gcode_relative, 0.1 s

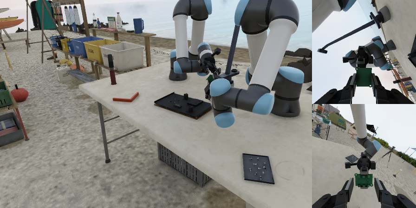R 361 164 231, 62 74 -26, 75 -45 48, 47. L 401 205 209, -62 -74 25, 24 -49 -84, 32. Camera 1263 898 590, -54 -73 -41, -79 61 -6

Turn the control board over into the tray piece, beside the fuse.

T1 G91 G1 X2.8 Y3.7 Z-1.5
T2 G91 G1 X0.0 Y0.0 Z0.0 A0.0 B0.0 C0.0 S22.8
